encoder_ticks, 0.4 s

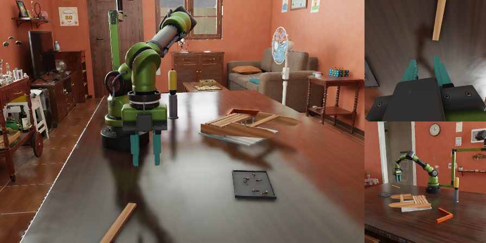R joints 35 51 -70 94 25 85 -47, 72 -440 107, -1 1 -100, -100 5 1, 36. Camera 73 -1130 382, 11 96 -27, 99 -12 -2
2451,2624,1254,3121,2328,3021,1511,36

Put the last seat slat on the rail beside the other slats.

2571,2698,1257,3020,2363,3073,1578,36
